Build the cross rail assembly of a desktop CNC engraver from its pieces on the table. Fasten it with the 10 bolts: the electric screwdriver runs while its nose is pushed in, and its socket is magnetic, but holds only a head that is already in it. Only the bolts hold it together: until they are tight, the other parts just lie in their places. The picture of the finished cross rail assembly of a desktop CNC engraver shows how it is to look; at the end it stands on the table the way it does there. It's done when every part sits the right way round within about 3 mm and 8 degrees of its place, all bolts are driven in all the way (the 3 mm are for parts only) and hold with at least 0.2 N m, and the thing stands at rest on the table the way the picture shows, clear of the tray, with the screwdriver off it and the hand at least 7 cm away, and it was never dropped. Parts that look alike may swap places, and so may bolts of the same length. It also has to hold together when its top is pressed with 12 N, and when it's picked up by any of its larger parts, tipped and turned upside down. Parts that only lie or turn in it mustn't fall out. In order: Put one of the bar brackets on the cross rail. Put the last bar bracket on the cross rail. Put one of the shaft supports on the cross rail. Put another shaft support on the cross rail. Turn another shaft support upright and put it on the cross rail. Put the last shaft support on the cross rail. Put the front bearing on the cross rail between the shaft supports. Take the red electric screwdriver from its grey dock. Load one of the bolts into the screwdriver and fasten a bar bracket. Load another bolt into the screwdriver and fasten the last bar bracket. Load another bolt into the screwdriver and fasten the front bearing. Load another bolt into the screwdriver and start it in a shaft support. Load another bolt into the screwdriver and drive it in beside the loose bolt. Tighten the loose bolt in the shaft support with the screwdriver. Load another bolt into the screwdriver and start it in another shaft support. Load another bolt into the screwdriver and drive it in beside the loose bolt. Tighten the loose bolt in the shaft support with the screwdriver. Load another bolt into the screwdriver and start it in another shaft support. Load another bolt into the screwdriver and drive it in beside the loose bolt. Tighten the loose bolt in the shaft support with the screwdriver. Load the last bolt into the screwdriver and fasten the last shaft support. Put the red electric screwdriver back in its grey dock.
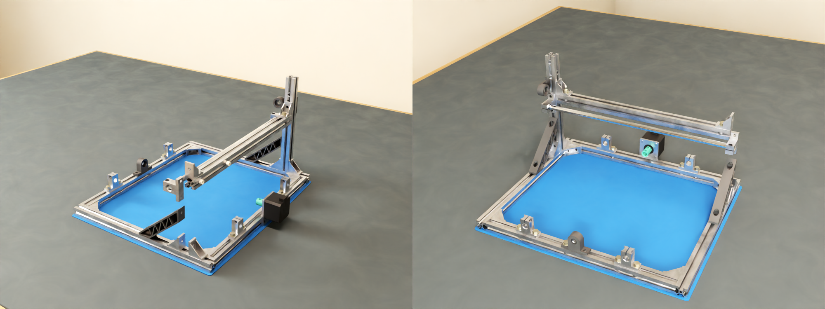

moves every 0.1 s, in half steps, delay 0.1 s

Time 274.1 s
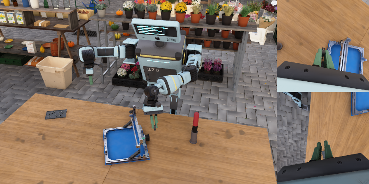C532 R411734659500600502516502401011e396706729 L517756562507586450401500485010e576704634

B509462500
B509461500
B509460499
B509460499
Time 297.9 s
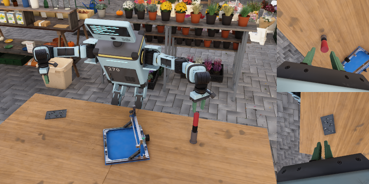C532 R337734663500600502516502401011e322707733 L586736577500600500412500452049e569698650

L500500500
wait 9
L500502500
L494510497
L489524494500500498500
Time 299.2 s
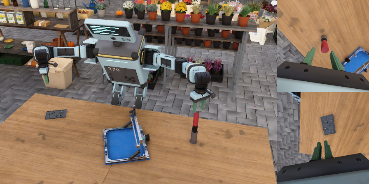C532 R337734663500600502516502401011e322707733 L586736577500600500412500452049e569698650

L489544496
L494564499e526524513
L500574500
L502572500
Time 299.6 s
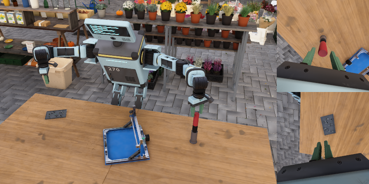C532 R337734663500600501516501401011e322705733 L584746576501600500412501452049e573703651

L502560500
L500540498
L500524500
L502514500
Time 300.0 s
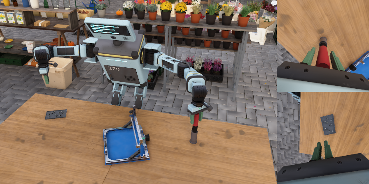C532 R337734663500600502516502401011e322705733 L584758576501600500412501452049e574708652

L502506500
L500504500
L500502500500500500460
L500500500500500500460
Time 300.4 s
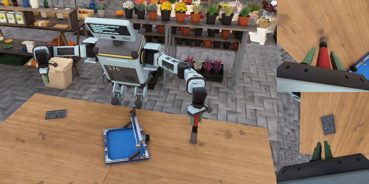C532 R337734663500600502516502401011e322705733 L585760576501600500412501452049e575708652

L500500500500500500460
L502500500500498500468
hold
L502500502500500498500
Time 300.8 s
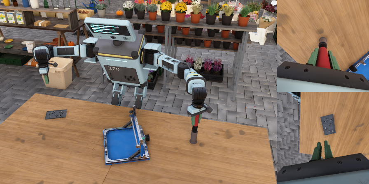C532 R337734663500600502516502401011e322705733 L584759576500600500413500452031e575708652

hold
hold
hold
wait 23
L502484502
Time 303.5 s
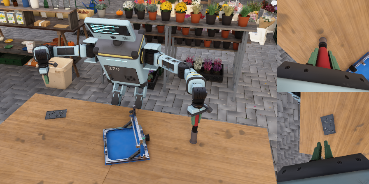C532 R337734663500600502516502401011e322705733 L584759576501600499412500452031e575708653

L502462502
L500432502
L496412499
L496402497
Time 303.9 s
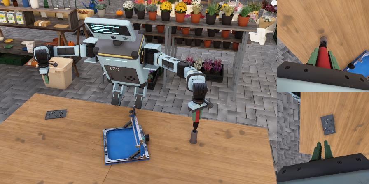C532 R338734663500600502516502401011e322705733 L585747576501600500412501452031e573703652

L498402498
L484424511502490502500
L460452529504478503500
L442474544505466505500e553498539
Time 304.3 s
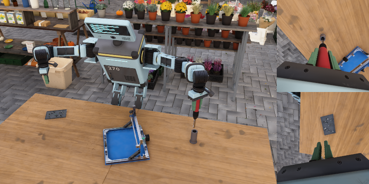C532 R337734663500600502516502401011e322705733 L581731578500600501417501445031e571697652

L428486553507454507500
L423494558509444508500
L421502558513438509500
L426500557515434509500e526508523
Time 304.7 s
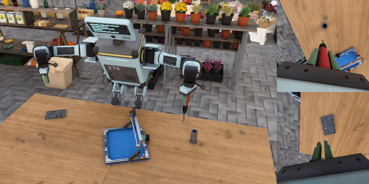C532 R337734663500600502516502401011e322705733 L565730590494600505444501417031e581699659

L428500555515434507500
L430500556515434505500
L433502552517432505500
L435502548520432504500
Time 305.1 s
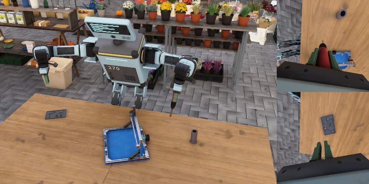C532 R337734663500600502516502401011e322705733 L550730601486599510490508401031e585700663

L436502547522432504500e508500510
L436502547524432503500
L437502543524432501500
L435504538524432501500
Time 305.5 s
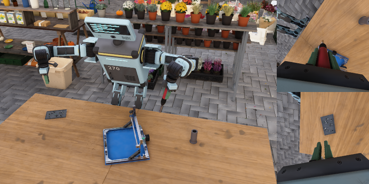C532 R337734663500600502516502401011e322705733 L537731610478596516538524411031e587701664

L432508534527434499500
L431510529529434500500e493496493
Re500506498 L428512523529434498500
L427512518529436496500e485496485
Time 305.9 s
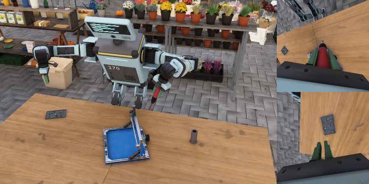C532 R337734663500600501516501401011e322705733 L522733616469593521575537445031e585701663

L424518516532438494500
L422516513531438496500
L422524515534438494500e476498479
Re500502500 L422522515534440492500
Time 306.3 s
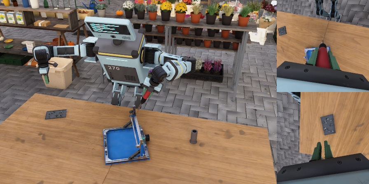C532 R337734663500600502516502401011e322706733 L505738619462588527591541495031e581700658

L422520515534444490500
L418520514534444490500
L416530512534446490500
L414526512534448490500
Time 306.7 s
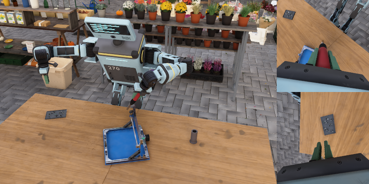C532 R337734663500600502516502401011e322705733 L488743622455584532586530541031e573699652

L412526513534450490500
L411524515533454490500
L413522516530460492500e447498471
L424520514526468493500
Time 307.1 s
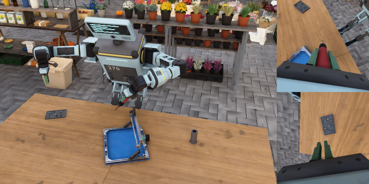C532 R337734663500600502516502401011e322705733 L469749625450579536568510573031e562700645

L443514509517476495500
L464508505511486496500
L484500501504494499500
hold
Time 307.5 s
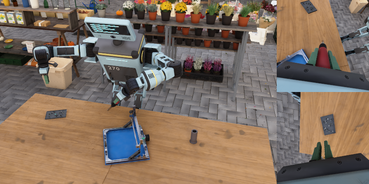C532 R337734663500600502516502401011e322705733 L460751627448577537559501581031e556700642

hold
hold
hold
B505497500
B516491500
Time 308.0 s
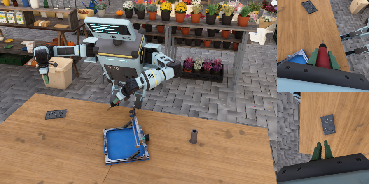C532 R337734662500600501516501401011e322705733 L460751626448577536559502581031e556700642

L498500498502500500500 B529483500
B541477500
B548472500
B550471501
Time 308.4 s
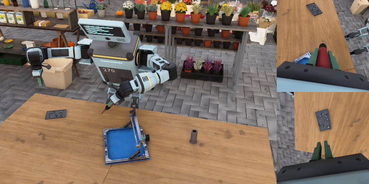C532 R324734649500600502516502401011e309705720 L446751613448577537558501581031e543700629

B549472501
B543476500
B534481500
B521487500
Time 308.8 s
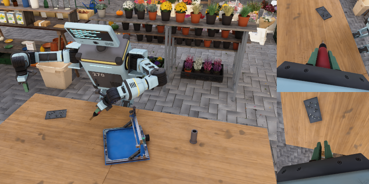C532 R308735633500600502516502401011e293705705 L430751598448577537558501581031e527700614

B508495500
hold
hold
hold
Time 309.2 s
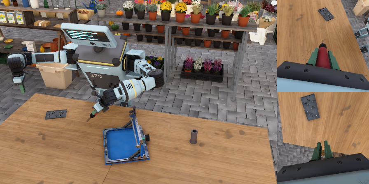C532 R307734633500600502516502401011e291705703 L429751597448577537558501581031e525700613

hold
hold
hold
hold
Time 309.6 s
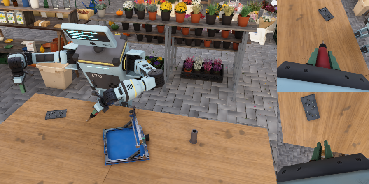C532 R307734633500600502516502401011e291705703 L429751597448577537558501581031e525700613

hold
hold
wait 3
R509506504500494500500
R523514507500486500500
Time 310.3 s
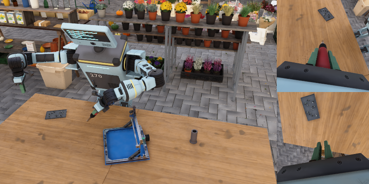C532 R307734633500600502516502401011e291706703 L429751597448577537558501581031e525700613

R539530510500470500500
R551548512500452500500
R556558515500442500500
R554556517500436498500
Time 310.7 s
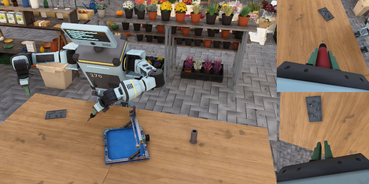C532 R316742635500600502542502409011e291709704 L429751597448577537558501581031e525700613

R552554516500434498500
R550554514500434498500
R546554513500434498500e500512500
R546554515498434500500
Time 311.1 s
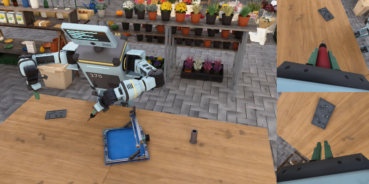C532 R327754638500600502580501440011e291713705 L429751597448577537558501581031e525700613

R546554515498434500500
R548554514500434498500
R548554514500438498500
R548554516500444500500
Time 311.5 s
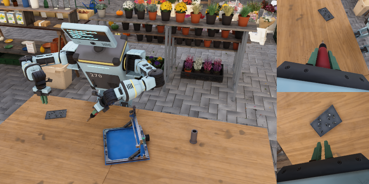C532 R337766642500600501599500486011e291717703 L429751597448577537558501581031e525700613

R542546514500456500500
R535536511500470500500
R521524506500484500500
R508510502500494500500
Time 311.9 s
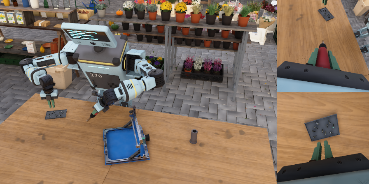C532 R345776645500600502599500515011e292721700 L429751597448577537558501581031e525700613

hold
hold
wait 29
R502500502
R506510511498498500500
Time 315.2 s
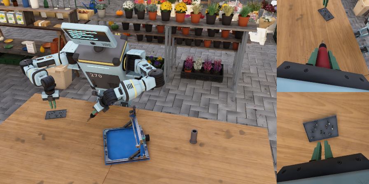C532 R346776645500600501599500516011e292721700 L429751597448577537558501581031e525700613

R514524521498496500500e496502509
R518544534500492500500
R519558540500490500500
R514556531
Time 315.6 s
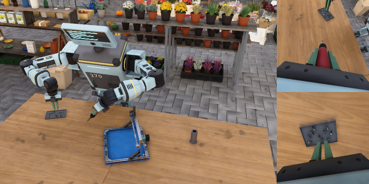C532 R349785651500600501598500521011e292724703 L429751597448577537558501581031e525700613

R509542516500496498500
R503522505
R500508500500500500500
R500502500
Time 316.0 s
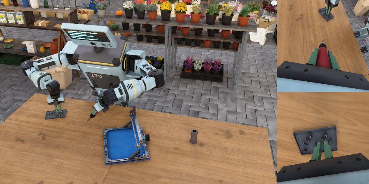C532 R350791653501600501597499523011e292726703 L429751597448577537558501581031e525700613

hold
hold
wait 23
R500500500500504500500
R502504502500514500500
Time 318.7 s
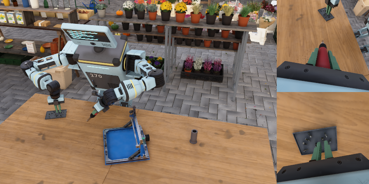C532 R350791653500600501598499521011e292726703 L429751597448577537558501581031e525700613

R502508502500516500500
R502512502
R502512500
R500512500
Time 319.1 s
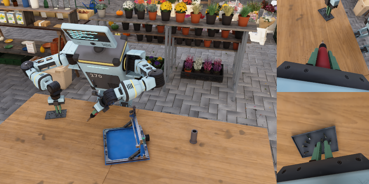C532 R350793654500600501599500515011e292727703 L429751597448577537558501581031e525700613

R500512500
R500512500
R500510498
R500510498
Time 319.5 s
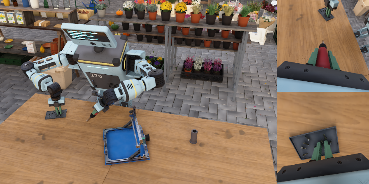C532 R350795653500600501599499515011e293728703 L429751597448577537558501581031e525700613

R500508500
R500500500
hold
hold
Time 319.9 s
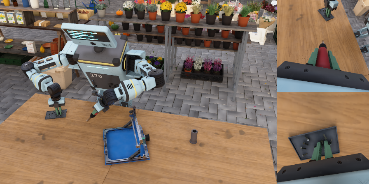C532 R350796653500600501599500515011e293728703 L429751597448577537558501581031e525700613

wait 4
R502500502
hold
R500500500500500500489
hold
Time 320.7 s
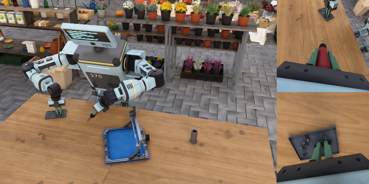C532 R350796654500600501599500515011e293729703 L429751597448577537558501581031e525700613

hold
hold
hold
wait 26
R502492498
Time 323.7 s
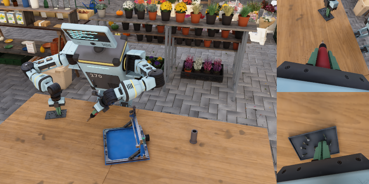C532 R350796653500600501599499515003e293729703 L429751597448577537558501581031e525700613

R507472495498504500500
R521458486496516497500
R540460471496540491500
R555468460493558484500
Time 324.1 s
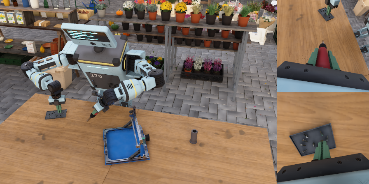C532 R355788650503600498600497500003e293728699 L429751597448577537558501581031e525700613

R557478458494566480500
R552486461494570476500
R550490465497570475500e510512480
R547490466499568475500
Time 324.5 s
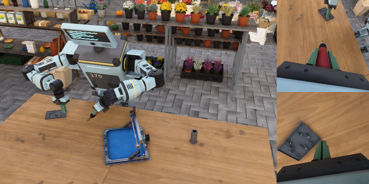C532 R367785642516598490585481452003e296731693 L429751597448577537558501581031e525700613

R547490466501568474500
R545490466503568472500
R545490468506568471500
R545490468506566469500
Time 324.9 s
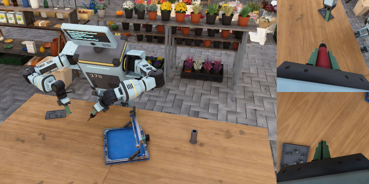C532 R377783634527594482546470416003e299735689 L429751597448577537558501581031e525700613

R543490468509566467500
R543488468511564465500e514520489
R543488466513562464500
R548488465516562462500
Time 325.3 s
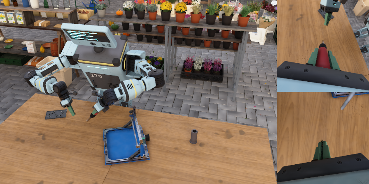C532 R386780627539588473494473404003e302740687 L429751597448577537558501581031e525700613

R552492461518560463500
R555494460518556463500
R557498460517550465500
R552504463514540470500
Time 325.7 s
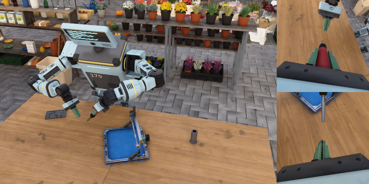C532 R398779619549580466450494413003e309748682 L429751597448577537558501581031e525700613

R542516472507522483500
R528520483
R512510492
R502502498500500500500
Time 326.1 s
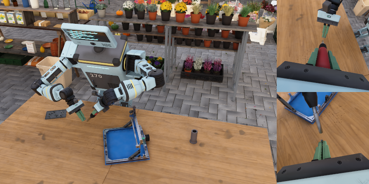C532 R405782614551578464442501419003e315753679 L429751597448577537558501581031e525700613

hold
hold
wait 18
L495496505
L485492515
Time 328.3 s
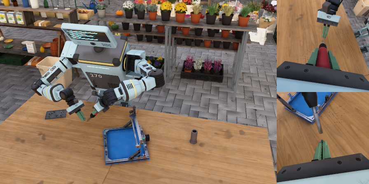C532 R405782614551578464442501419003e315753679 L429751597448577537558501581031e525700613

L480494520
L482500517
L487504512
R500498500 L493504507
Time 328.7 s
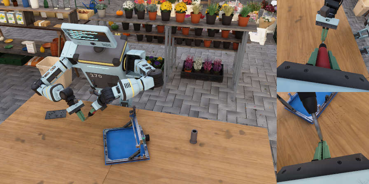C532 R405782614551578464442501419003e315753679 L425751601448577537558501581031e523700612

L495504505495508505500
L495502505486520509500
L497502504481528513500
L498502500481530515500
